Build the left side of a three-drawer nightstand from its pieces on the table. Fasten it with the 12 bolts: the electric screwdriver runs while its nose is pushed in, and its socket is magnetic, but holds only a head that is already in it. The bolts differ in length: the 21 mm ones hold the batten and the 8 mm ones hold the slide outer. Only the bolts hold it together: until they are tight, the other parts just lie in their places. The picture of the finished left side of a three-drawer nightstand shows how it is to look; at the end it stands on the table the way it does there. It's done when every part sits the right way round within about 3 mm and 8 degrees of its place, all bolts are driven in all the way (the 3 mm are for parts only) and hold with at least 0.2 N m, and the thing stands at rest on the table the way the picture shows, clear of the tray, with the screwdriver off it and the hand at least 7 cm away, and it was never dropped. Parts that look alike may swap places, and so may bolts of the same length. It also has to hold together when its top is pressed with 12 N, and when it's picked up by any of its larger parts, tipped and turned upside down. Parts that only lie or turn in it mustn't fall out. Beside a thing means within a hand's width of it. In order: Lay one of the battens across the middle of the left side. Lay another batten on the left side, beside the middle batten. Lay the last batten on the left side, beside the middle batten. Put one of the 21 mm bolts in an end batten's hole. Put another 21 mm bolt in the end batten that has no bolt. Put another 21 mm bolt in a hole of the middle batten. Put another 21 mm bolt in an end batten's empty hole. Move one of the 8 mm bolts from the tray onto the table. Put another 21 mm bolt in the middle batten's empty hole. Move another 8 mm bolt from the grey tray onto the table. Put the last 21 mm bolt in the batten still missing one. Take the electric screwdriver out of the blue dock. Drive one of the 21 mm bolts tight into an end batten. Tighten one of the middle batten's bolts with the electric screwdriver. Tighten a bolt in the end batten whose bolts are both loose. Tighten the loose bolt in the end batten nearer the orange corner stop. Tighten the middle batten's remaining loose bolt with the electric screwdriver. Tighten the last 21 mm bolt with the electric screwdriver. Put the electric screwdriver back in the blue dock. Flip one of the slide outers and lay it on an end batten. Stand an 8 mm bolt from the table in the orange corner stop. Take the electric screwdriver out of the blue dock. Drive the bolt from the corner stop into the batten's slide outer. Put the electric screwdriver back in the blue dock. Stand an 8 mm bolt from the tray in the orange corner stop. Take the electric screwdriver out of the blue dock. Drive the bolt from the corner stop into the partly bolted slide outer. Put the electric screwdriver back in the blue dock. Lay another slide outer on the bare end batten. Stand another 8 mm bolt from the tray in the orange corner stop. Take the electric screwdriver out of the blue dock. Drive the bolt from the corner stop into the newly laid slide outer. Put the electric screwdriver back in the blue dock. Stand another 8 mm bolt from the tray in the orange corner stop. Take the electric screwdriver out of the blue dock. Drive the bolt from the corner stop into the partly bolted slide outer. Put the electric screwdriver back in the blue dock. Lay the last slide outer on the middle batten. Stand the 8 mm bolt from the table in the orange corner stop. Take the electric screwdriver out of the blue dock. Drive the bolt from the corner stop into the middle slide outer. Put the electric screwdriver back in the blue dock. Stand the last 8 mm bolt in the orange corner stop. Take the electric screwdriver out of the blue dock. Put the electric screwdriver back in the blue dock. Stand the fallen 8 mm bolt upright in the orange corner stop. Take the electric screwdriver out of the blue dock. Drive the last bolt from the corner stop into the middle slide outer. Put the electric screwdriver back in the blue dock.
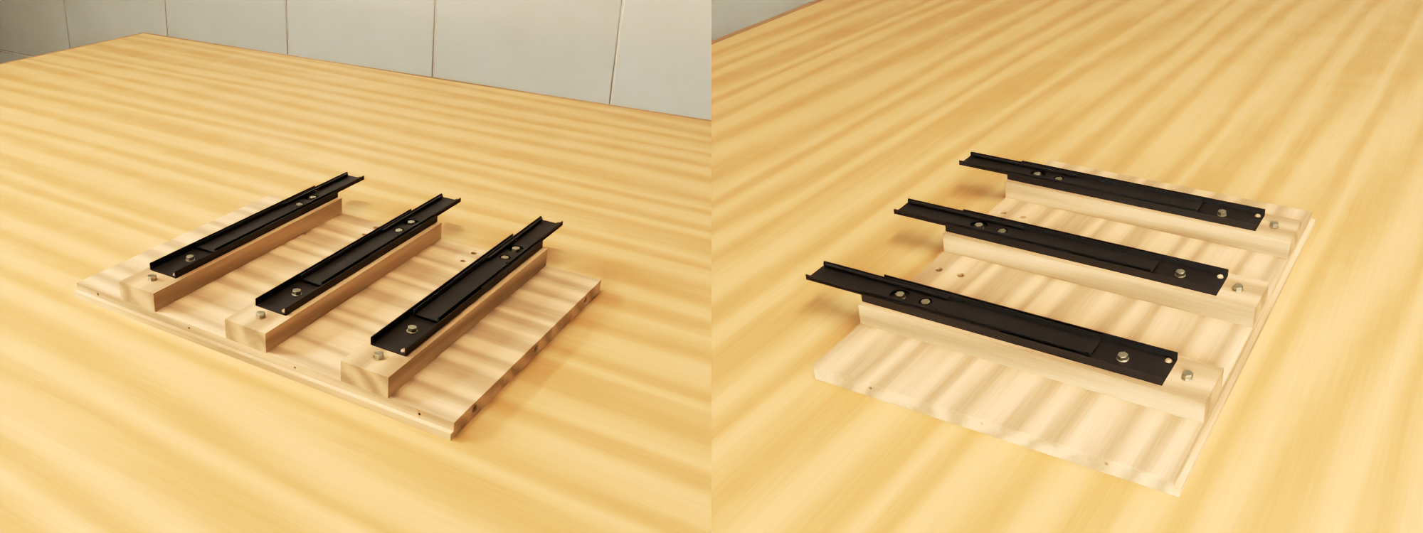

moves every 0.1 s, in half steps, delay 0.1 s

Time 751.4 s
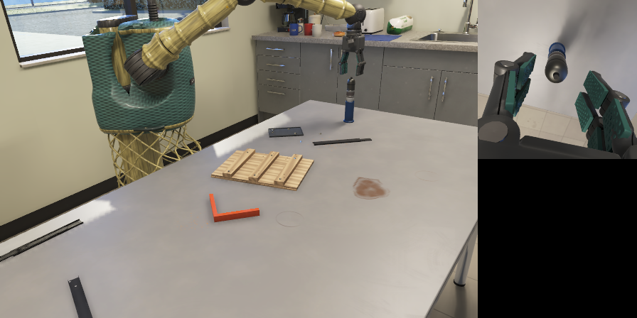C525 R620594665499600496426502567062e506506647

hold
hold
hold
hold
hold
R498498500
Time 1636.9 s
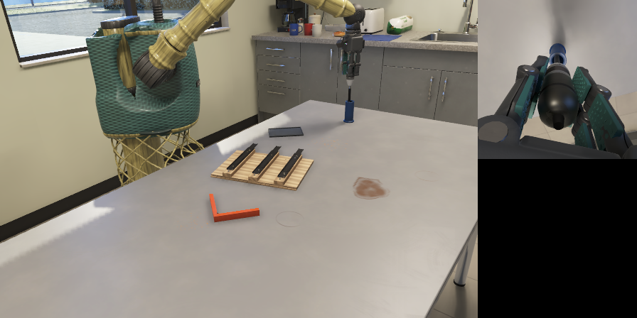C525 R616593660500600500483500599033e505493638

R456460448498542502500
R451470440500548500500
R444478431500550500500e449450481
R435484425500552502500
R434492421498550502500
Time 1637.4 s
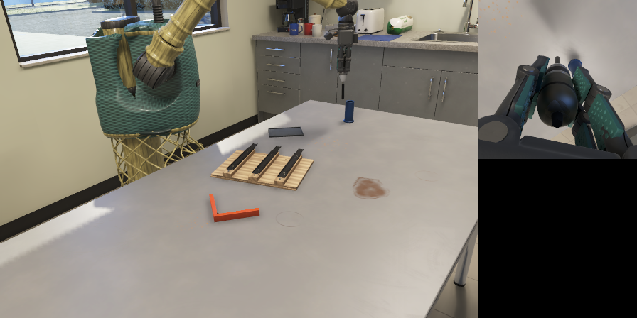C525 R602585642500600500528500596033e492479634

R436498420498548500500
R436498418498546500500
R434494419500544502500
R436494420500544502500
R438496422498544500500
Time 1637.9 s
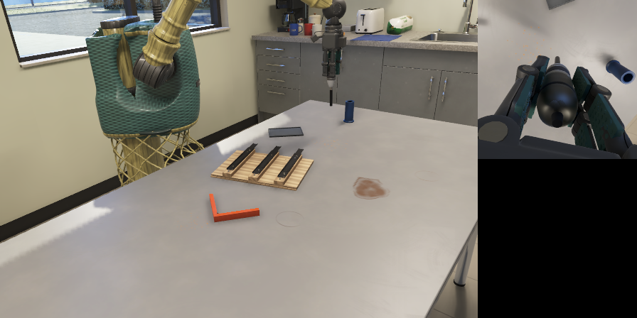C525 R584585620499600500566500575033e479470630

R437496424498542500500e460476488
R434494421500542500500
R436496418500542502500
R436496418500542502500
R438498422498542502500
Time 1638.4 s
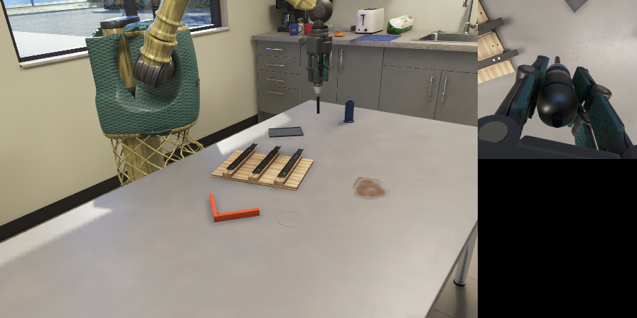C525 R566585598499600501591500542033e469464626

R436498422498542500500
R432498421498542500500
R431498417498542500500
R431498417498542502500
R432500419500542502500
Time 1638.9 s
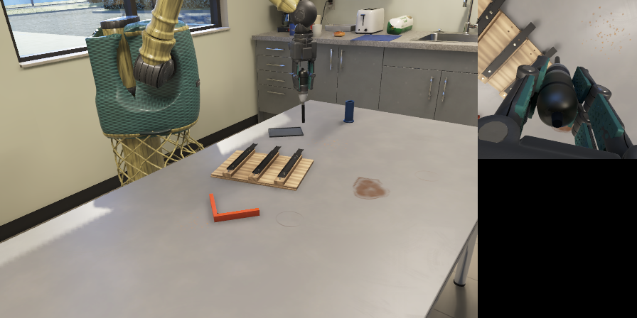C525 R548585575500600500600500502033e461460625

R432498419500542500500
R432496419498542500500e481494482
R432500421498540502500
R434506421498540502500
R434508423498542500500
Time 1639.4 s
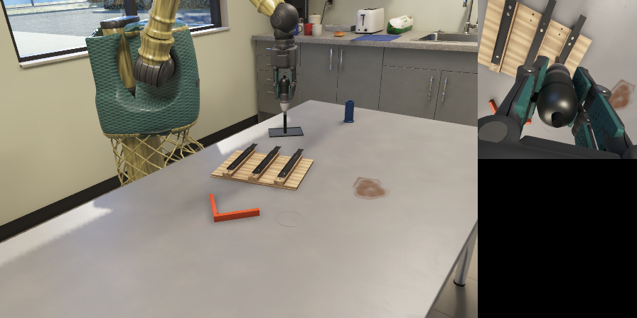C525 R529586552500600501593501463033e457459619

R434508423500542500500
R432510423500542500500
R436512422498542502500
R438510424498542502500
R441508426498544500500
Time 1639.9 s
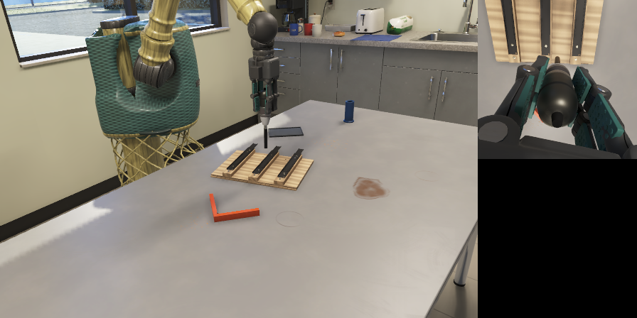C525 R512589531500600501570501429033e458462612

R436508420498544500500
R434508419498542500500e504518459
R436512418500544502500
R440516420500546502500
R440520420498546500500
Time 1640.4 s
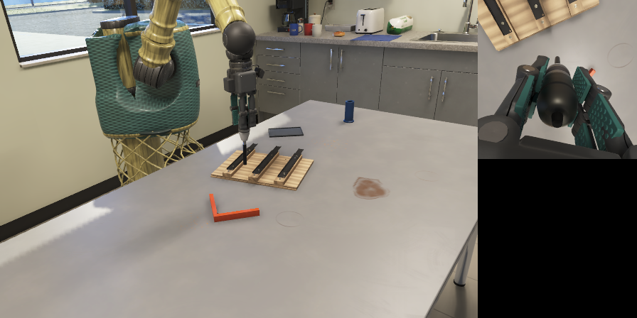C525 R494593508500600502534502406033e460467600

R438522420498546500500
R437528424498548500500
R443532427498550500500e514536445
R451534438498546502500
R456534450498542502500
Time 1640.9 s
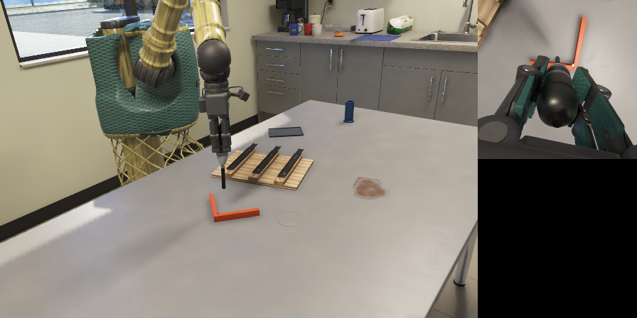C525 R478602487500600501489501401033e464477586

R464532463498536500500
R474526473498528500500
R481520482500520500500
R490514489500514500500
R495506495
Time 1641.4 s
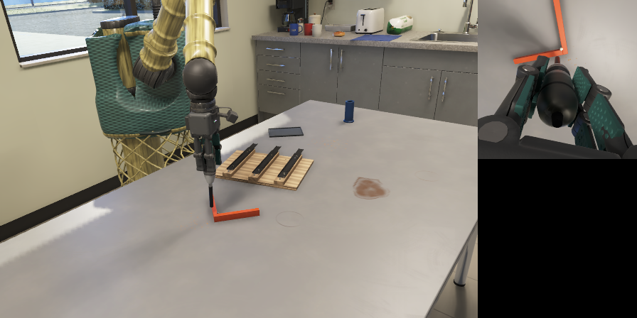C525 R472609480500600501466501406033e467483579

R498498500498502500500
hold
hold
hold
hold
hold
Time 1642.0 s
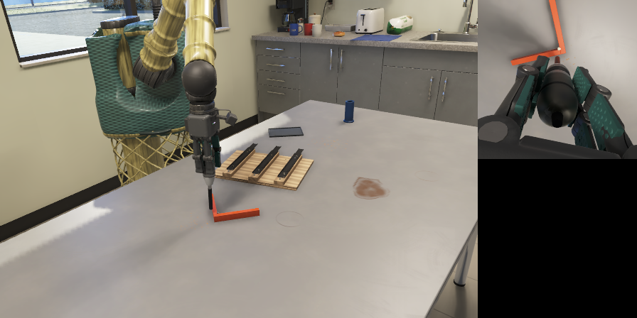C525 R471610479500600500464500407033e468484578

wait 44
R502498502
R504498501500500498500
R508500501
R508500501499500496500
R508500499499500496500
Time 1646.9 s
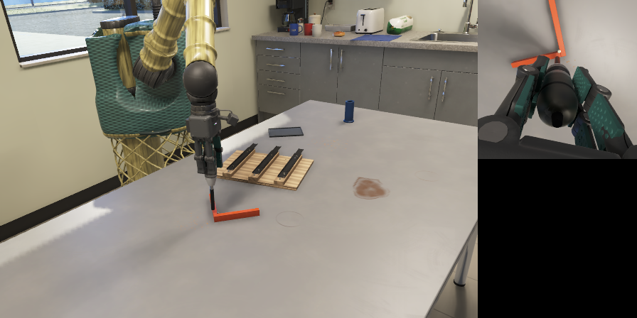C525 R473610479501600500464501407033e467484578

R508500499499500496500
R508498499
R508498499
R506498499
R504498501500500502500
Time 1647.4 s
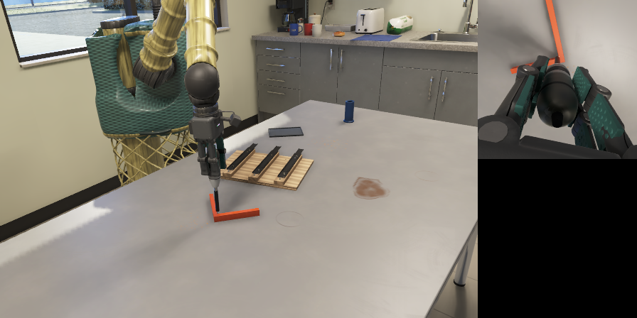C525 R475611479503600500464501407033e467484577

R504498501
R504498501500500502500
R502498502501500504500
R502498502
R504498501
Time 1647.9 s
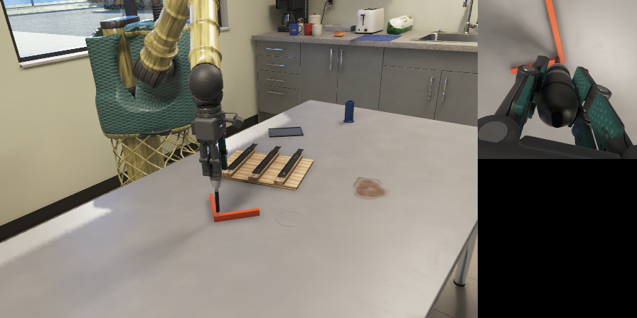C525 R476612478500600501464501407033e470486577

hold
R501498504
hold
R500498502
hold
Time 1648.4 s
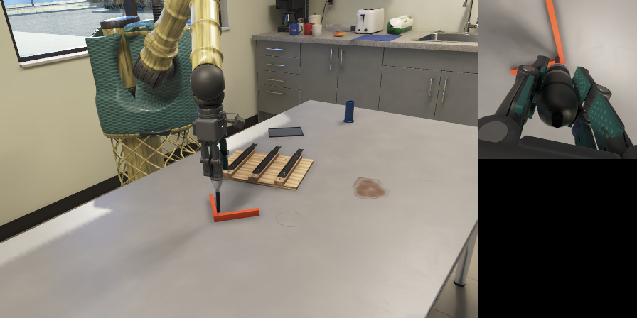C525 R476612479500600501464501407033e470486577

hold
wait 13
R498496502
R494496503500500498500
R490498503499500494500
R488498504499500494500
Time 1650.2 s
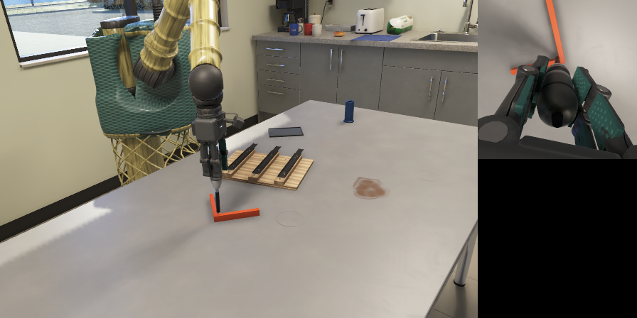C525 R475612479502600500464501407033e467485577

R492498501
hold
R500498500
hold
hold
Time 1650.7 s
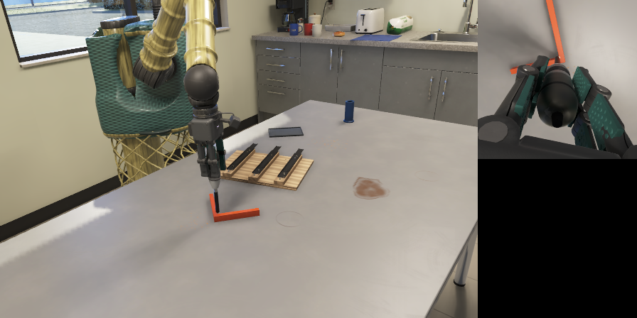C525 R474612479504600501464502407033e466484576

hold
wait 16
R500498500498498500500
R500500500498486500500
R500500500500474500500
R500500500500470500500
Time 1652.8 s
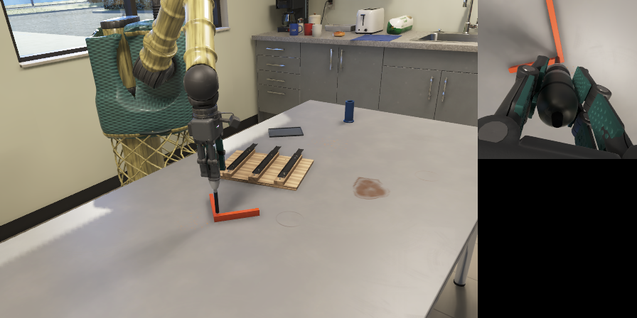C525 R474612478503600500471501404033e464484575

R500500502500468500500
R500498502500468500500
R498498502500468500500
R498498500500470500500
R500498500500470500500
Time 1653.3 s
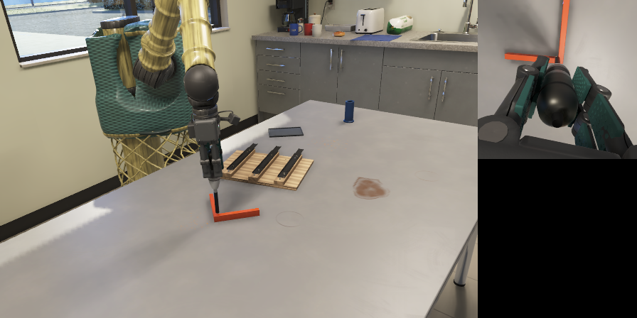C525 R474612478503600501498501400033e459482573

R500498500500468500500
R500498500500468500500
R500498502500468500500
R500498502500470500500
R500498502500482500500
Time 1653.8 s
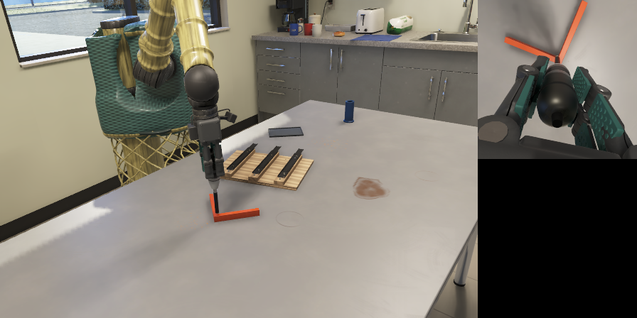C525 R474612478503600502531501405033e452481570

hold
hold
hold
hold
hold
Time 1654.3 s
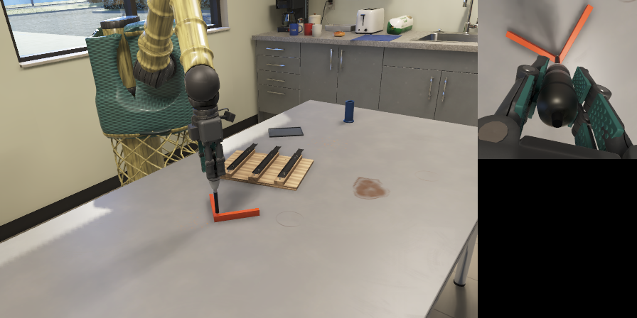C525 R474612478502600502536501407033e451481570

hold
hold
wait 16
R500500502500512500500
R498500500500526500500
R498500500500534500500
